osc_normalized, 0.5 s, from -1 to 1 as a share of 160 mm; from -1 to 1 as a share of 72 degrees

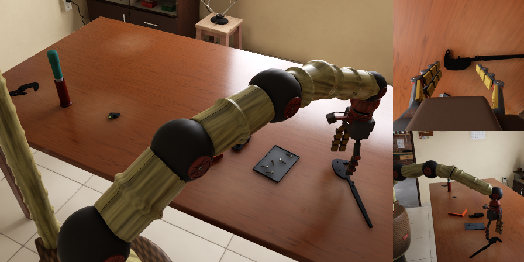R 845 59 51, -1 0 -100, -52 -85 0, 97. Base. Camera -15 -418 901, 41 64 -65, 84 -54 0

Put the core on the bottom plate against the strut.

[-0.003, 0.022, -0.171, 0.005, -0.002, 0.007, -0.47, 0.000, 0.000, 0.000]
